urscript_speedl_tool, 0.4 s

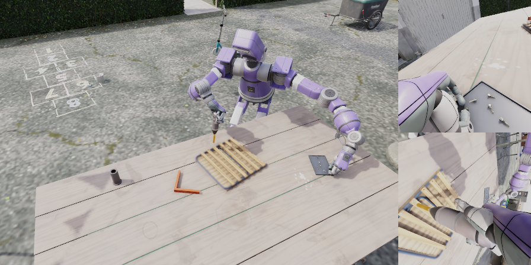R 84 841 1049, -9 63 -77, 91 36 19, 0, tips 70 93 79, 21 38 85, 5 39 74, -12 43 47. L 707 1058 919, -28 95 12, 40 0 91, 4, tips 18 -33 106, 18 -61 108, 7 -44 74, -10 -40 66. Base. Camera 1063, -1 64 76, 100 1 0

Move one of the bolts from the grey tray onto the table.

speedl(in_tool([0.000, 0.000, 0.000, 0.00, 0.00, 0.00]), a=5) # right
rq_move(255) # right
set_thumb([0.000, 0.000, 0.000]) # right
set_index([0.000, 0.000, 0.000]) # right
set_middle([0.000, 0.000, 0.000]) # right
set_ring([0.000, 0.000, 0.000]) # right
speedl(in_tool([-0.001, 0.000, 0.006, 0.00, 0.00, 0.00]), a=5) # left
rq_move(244) # left
set_thumb([0.000, 0.000, 0.000]) # left
set_index([0.000, 0.000, 0.000]) # left
set_middle([0.000, 0.000, 0.000]) # left
set_ring([0.000, 0.000, 0.000]) # left
set_base([0.000, 0.000, 0.000])
